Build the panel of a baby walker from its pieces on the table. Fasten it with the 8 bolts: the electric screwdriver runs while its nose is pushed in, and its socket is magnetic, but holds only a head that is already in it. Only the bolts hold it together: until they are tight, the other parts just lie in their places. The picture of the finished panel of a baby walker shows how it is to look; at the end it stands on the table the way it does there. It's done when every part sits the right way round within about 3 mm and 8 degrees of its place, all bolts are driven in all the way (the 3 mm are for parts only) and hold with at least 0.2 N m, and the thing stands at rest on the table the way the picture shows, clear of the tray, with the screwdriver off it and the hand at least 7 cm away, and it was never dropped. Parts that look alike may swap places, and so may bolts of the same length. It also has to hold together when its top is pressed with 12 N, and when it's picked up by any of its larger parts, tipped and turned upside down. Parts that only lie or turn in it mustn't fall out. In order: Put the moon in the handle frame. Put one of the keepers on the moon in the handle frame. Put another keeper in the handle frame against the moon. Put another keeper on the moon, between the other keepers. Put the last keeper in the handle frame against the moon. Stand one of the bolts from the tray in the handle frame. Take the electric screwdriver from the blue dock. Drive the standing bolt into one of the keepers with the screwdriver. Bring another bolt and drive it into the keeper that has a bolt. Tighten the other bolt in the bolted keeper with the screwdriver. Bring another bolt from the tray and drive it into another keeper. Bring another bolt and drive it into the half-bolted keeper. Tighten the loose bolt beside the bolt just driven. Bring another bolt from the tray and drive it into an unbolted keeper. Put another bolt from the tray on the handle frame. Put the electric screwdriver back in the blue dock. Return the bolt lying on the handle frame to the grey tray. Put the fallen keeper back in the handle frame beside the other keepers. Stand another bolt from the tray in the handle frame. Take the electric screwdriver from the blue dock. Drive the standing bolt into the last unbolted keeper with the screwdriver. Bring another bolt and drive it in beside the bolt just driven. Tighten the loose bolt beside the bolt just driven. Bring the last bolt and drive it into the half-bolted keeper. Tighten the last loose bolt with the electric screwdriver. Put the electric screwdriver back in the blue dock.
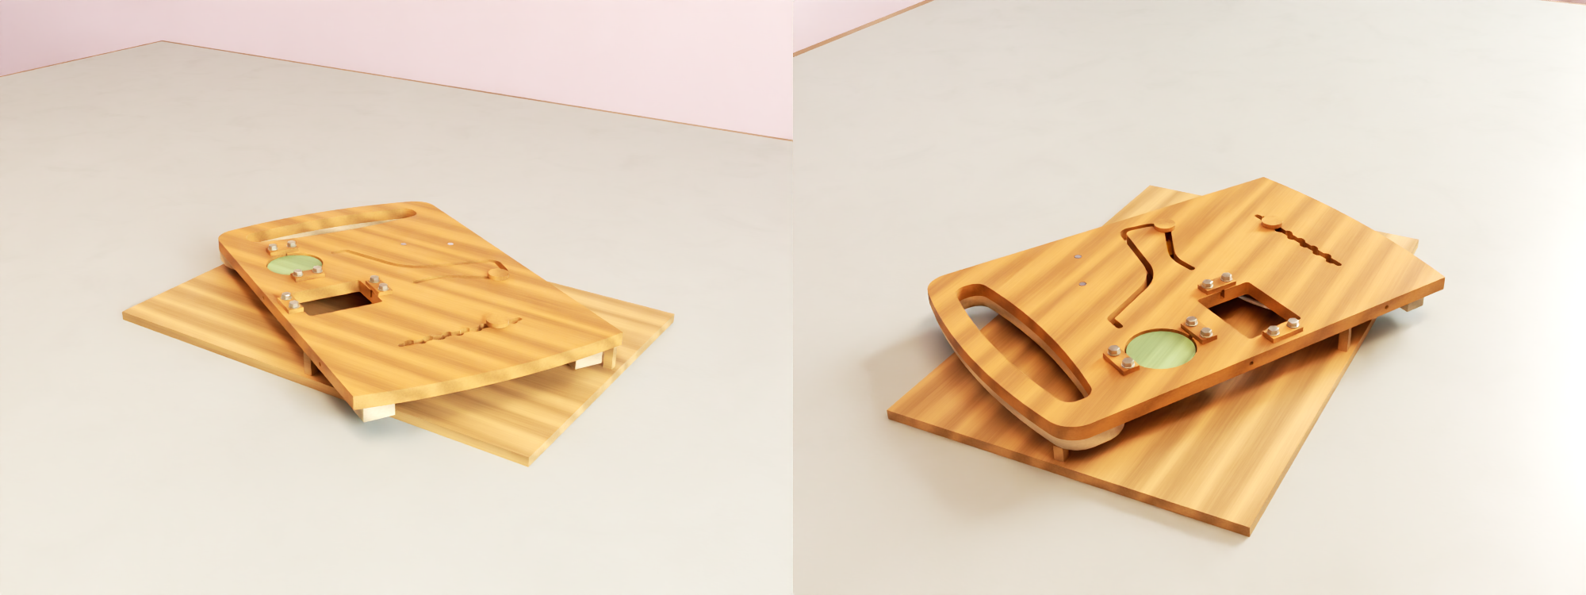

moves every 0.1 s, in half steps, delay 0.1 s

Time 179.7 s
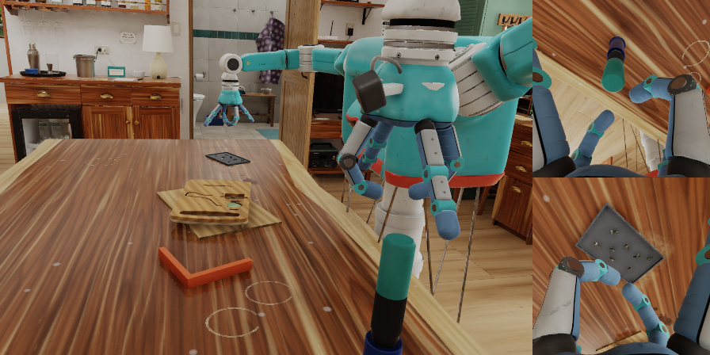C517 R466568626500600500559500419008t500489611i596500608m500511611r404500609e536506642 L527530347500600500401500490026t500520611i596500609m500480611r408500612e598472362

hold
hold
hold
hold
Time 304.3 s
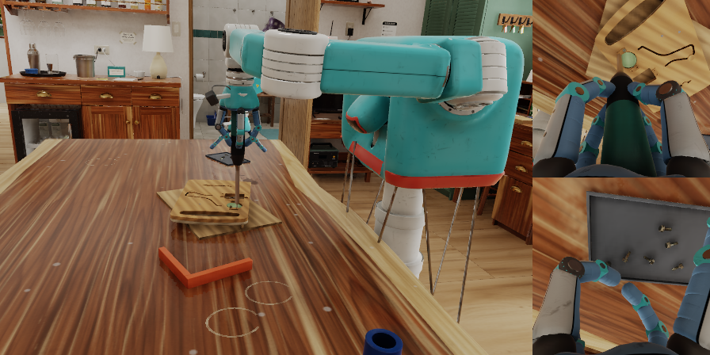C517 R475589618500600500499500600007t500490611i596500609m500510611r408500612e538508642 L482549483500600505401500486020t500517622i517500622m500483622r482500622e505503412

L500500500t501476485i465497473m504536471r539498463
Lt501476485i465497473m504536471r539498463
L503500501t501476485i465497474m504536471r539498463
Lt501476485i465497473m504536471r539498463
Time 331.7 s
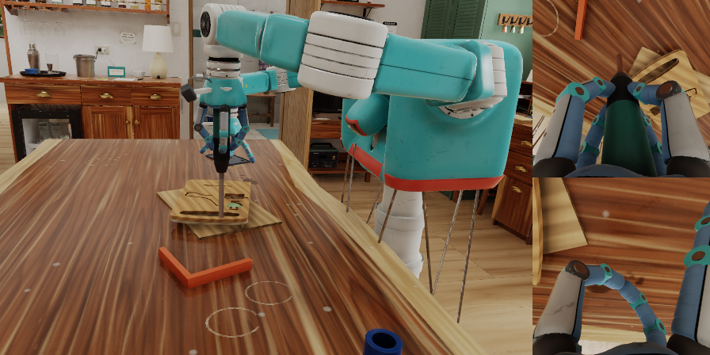C517 R469581558501600500550499587000t500495611i591500613m500506611r411500614e508525619 L476543447499600505401500486020t500517622i517500622m500483622r482500622e518498386

R499496433501518502500 Lt502477485i464495472m508537470r535498469
R496496432498518501500 Lt502477485i464495472m508537470r535498469
R499496433498518501500 Lt502477485i464495473m508537471r535498469
R500496435500518500500 Lt502477485i464495473m508537471r535498469
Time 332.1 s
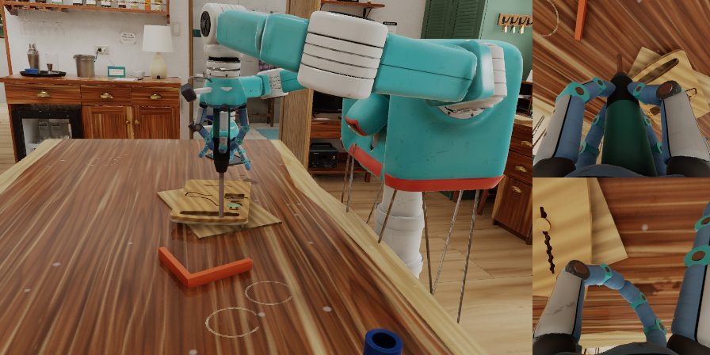C517 R468581545500600500560500580000t500495611i591500613m500506611r411500614e503528610 L476543447499600505401500486020t500517622i517500622m500483622r482500622e518498386

R499496433500518500500 Lt502477485i464495472m508537470r535498469
R499496433500520500500 Lt502477485i464495472m508537470r535498469
R499494433500520500500 Lt502477485i464495472m508537470r535498469
R497496434500518500500 Lt502477485i464495473m508537471r535498469
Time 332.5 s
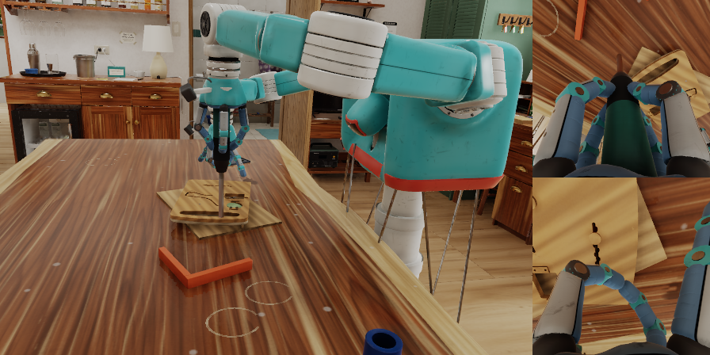C517 R468580530500600500571499570000t500495611i591500613m500506611r411500614e497530598 L476543447499600505401500486020t500517622i517500622m500483622r482500622e518498386

R498498435501518502500 Lt502477485i464495473m508537471r535498469
R500500437499518503500 Lt502477485i464495472m508537470r535498469
R500500437498516501500 Lt502477485i464495472m508537470r535498469
R500504437500514500500 Lt502477485i464495472m508537470r535498469
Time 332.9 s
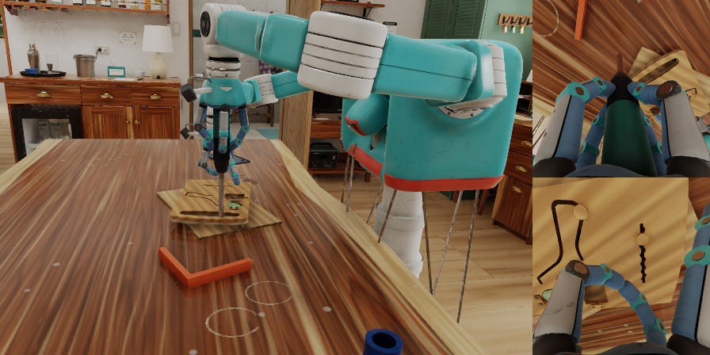C517 R467581516500600500580500560000t500495611i591500613m500506611r411500614e493531585 L476543447499600505401500486020t500517622i517500622m500483622r482500622e518498386

R500510437500514500500 Lt502477485i464495473m508537471r535498469
R502514442501512502500 Lt502477485i464495473m508537471r535498469
R502514449501508502500 Lt502477485i464495472m508537470r535498469
R500512456498506501500 Lt502477485i464495472m508537470r535498469
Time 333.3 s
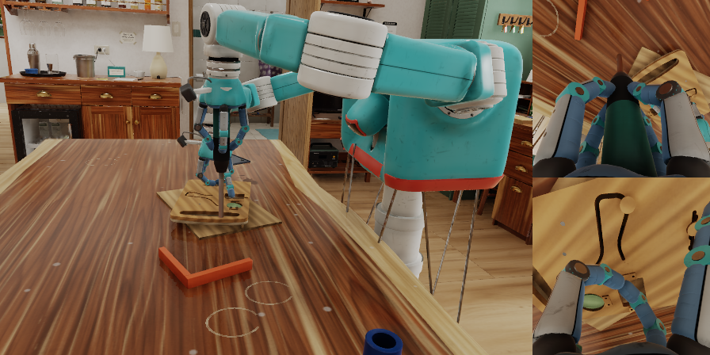C517 R467584502500600501585499552000t500495611i591500613m500506611r411500614e492532571 L476543447499600505401500486020t500517622i517500622m500483622r482500622e518498386

R499508465498506501500 Lt502477485i464495472m508537470r535498469
R499506473 Lt502477485i464495473m508537471r535498469
R500504481500504500500 Lt502477485i465495473m508537471r535498469
R500500487 Lt502477485i464495472m508537470r535498469
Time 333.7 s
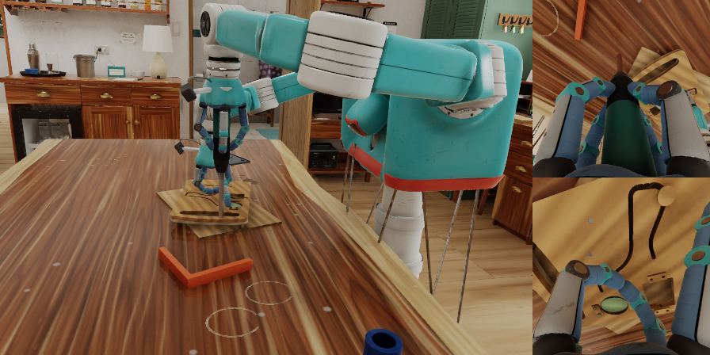C517 R466586495500600500587500549000t500495611i591500613m500506611r411500614e492533563 L476543447499600505401500486020t500517622i517500622m500483622r482500622e518498386

R501498491 Lt502477485i464495472m508537470r535498469
Lt502477485i464495472m508537470r535498469
Lt502477485i465495473m508537471r535498469
Lt502477485i465495473m508537471r535498469
Lt502477485i464495472m508537470r535498469
Lt502477485i464495472m508537470r535498469
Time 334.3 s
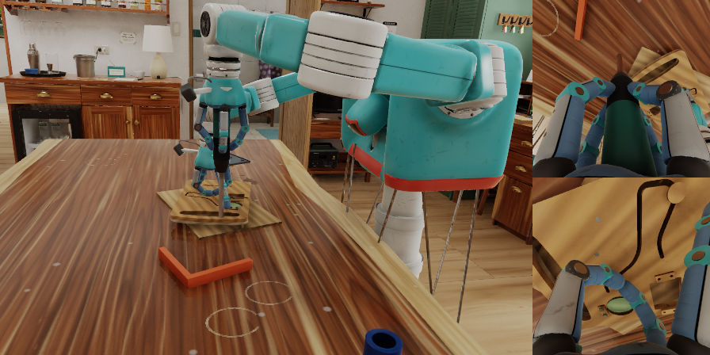C517 R466587494500600500588500548000t500495611i591500613m500506611r411500614e493533561 L476543447499600505401500486020t500517622i517500622m500483622r482500622e518498386

Lt502477485i464495472m508537470r535498469
Lt502477485i465495473m508537471r535498469
Lt502477485i465495473m508537471r535498469
Lt502477485i464495472m508537470r535498469
Lt502477485i464495472m508537470r535498469
Lt502477485i464495472m508537470r535498469
Lt502477485i465495473m508537471r535498469
Lt502477485i465495473m508537471r535498469
Lt502477485i464495472m508537470r535498469
Lt502477485i464495472m508537470r535498469
R503500501r499500500 Lt502477485i464495473m508537471r535498469
R503504501i502500498 Lt502477485i465495473m508537471r535498469
R503506501r499500499 Lt502477485i464495473m508537471r535498469
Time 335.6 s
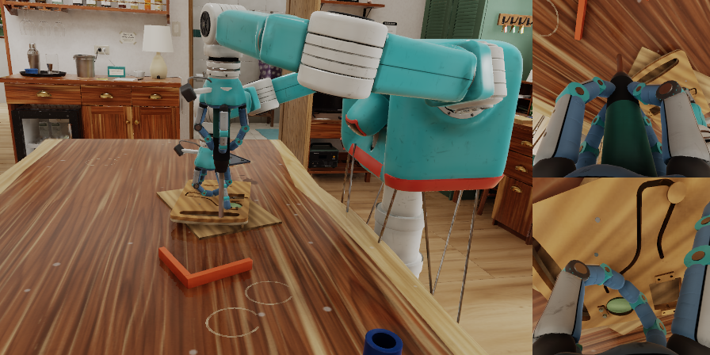C517 R466587494500600500588500548000t500495611i591500613m500506611r409500613e493533561 L476543447499600505401500486020t500517622i517500622m500483622r482500622e518498386

R503506501r499500499 Lt502477485i464495472m508537470r535498469
R503504501i503500497m500499499 Lt502477485i464495472m508537470r535498469
R502504499 Lt502477485i464495473m508537471r535498469
Rt500500501r499500499 Lt502477485i465495473m508537471r535498469
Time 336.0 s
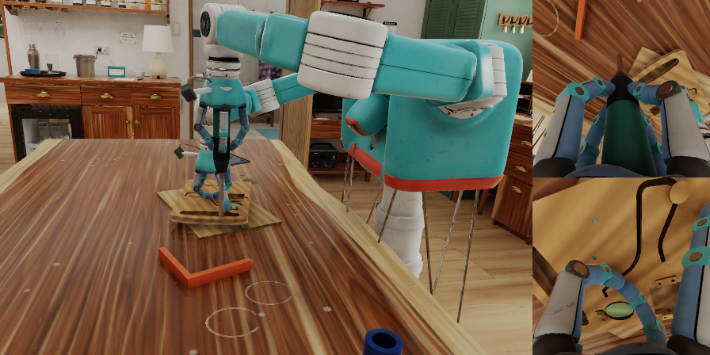C517 R466589494500600500588500548000t500495611i590500614m500506611r409500613e493534561 L476543447499600505401500486020t500517622i517500622m500483622r482500622e518498386

Ri504500496 Lt502477485i464495473m508537471r535498469
Rr499500499 Lt502477485i464495472m508537470r535498469
Rt500501499m500499500 Lt502477485i464495472m508537470r535498469
Lt502477485i465495473m508537471r535498469
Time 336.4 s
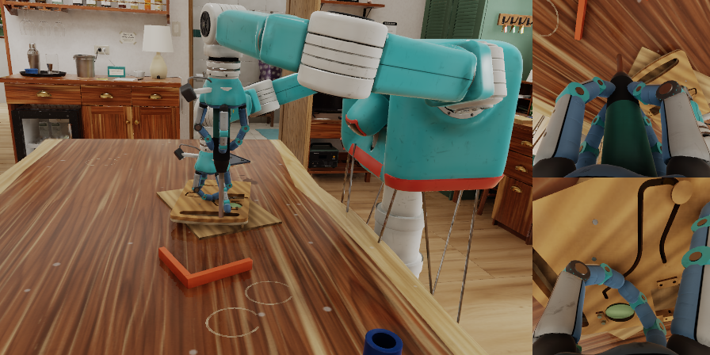C517 R466589494500600500588500548000t500494612i590500614m500505610r408500612e493534561 L476543447499600505401500486020t500517622i517500622m500483622r482500622e518498386

Lt502477485i465495473m508537471r535498469
Lt502477485i464495472m508537470r535498469
Lt502477485i464495472m508537470r535498469
Lt502477485i464495473m508537471r535498469
Lt502477485i465495473m508537471r535498469
Ri504500497 Lt502477485i464495473m508537471r535498469
Rm500501500r499500499 Lt502477485i464495472m508537470r535498469
Rt500498500m500502500r498500498 Lt502477485i464495472m508537470r535498469
Rt500497500i503500497m500503500r497500497 Lt502477485i465495473m508537471r535498469
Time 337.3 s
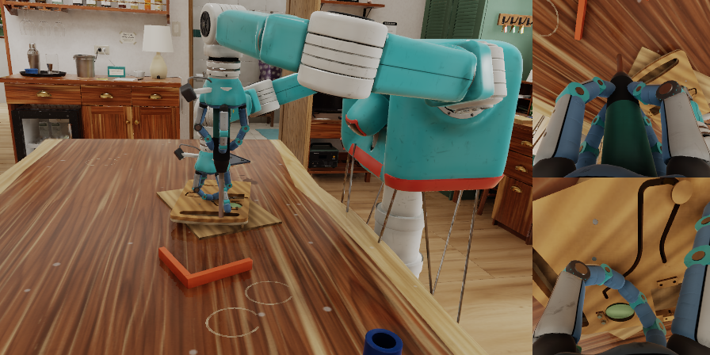C517 R466589494500600500588500548000t500495611i592500612m500505611r407500611e493534561 L476543447499600505401500486020t500517622i517500622m500483622r482500622e518498386

Rt500497500i503500497r497500498 Lt502477485i465495473m508537471r535498469
Ri503500497 Lt502477485i464495473m508537471r535498469
Lt502477485i464495472m508537470r535498469
Lt502477485i464495472m508537470r535498469
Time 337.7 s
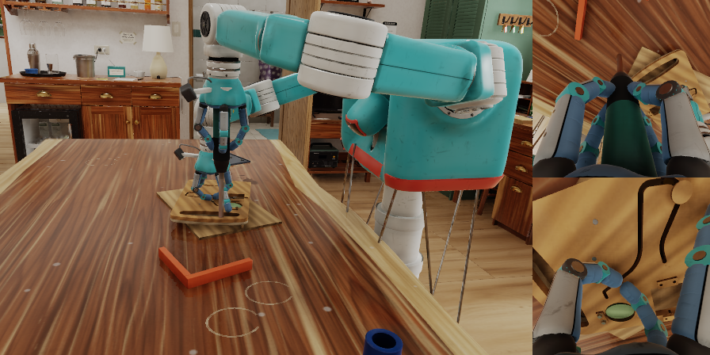C517 R466589494500600500588500548003t500492611i593500612m500508611r403500608e493534561 L476543447499600505401500486020t500517622i517500622m500483622r482500622e518498386

Lt502477485i465495473m508537471r535498469
Lt502477485i465495473m508537471r535498469
Lt502477485i464495473m508537471r535498469
Lt502477485i464495472m508537470r535498469
Lt502477485i464495472m508537470r535498469
Lt502477485i465495473m508537471r535498469
Lt502477485i465495473m508537471r535498469
Lt502477485i464495473m508537471r535498469
Lt502477485i464495472m508537470r535498469
Lt502477485i464495472m508537470r535498469
Lt502476485i465495473m508537471r535498469
Lt502476485i465495473m508537471r535498469
Lt502477485i464495473m508537471r535498469
Lt502477485i464495472m508537470r535498469
Lt502476485i464495473m508537471r535498469
Lt502476485i465495473m508537471r535498469
Lt502476485i465495473m508537471r535498469
Lt502476485i464495473m508537471r535498469
Lt502476485i464495472m508537470r535498469
Lt502476485i464495473m508537471r535498469
Lt502476485i465495473m508537471r535498469
Lt502476485i465495473m508537471r535498469
Lt502476485i464495473m508537471r535498469
Lt502476485i464495472m508537470r535498469
Lt502476485i464495473m508537471r535498469
Lt502476485i465495473m508537471r535498469
Lt502476485i465495473m508537471r535498469
Lt502476485i464495473m508537471r535498469
Lt502476485i464495473m508537471r535498469
Lt502476485i464495473m508537471r535498469
Lt502476485i464495473m508537471r535498469
Lt502476485i465495473m508537471r535498469
Lt502476485i465495473m508537471r535498469
Lt502476485i464495473m508537471r535498469
Lt502476485i464495473m508537471r535498469
Lt502476485i464495473m508537471r535498469
Lt502476485i465495473m508537471r535498469
R503494501t500498500m500502500 L501496504t502476485i465495473m508537471r535498469
R503480508 L498494520t502476485i464495473m508537471r535498469
R502464520500498500500 L495494542t502476485i464495473m508537471r535498469
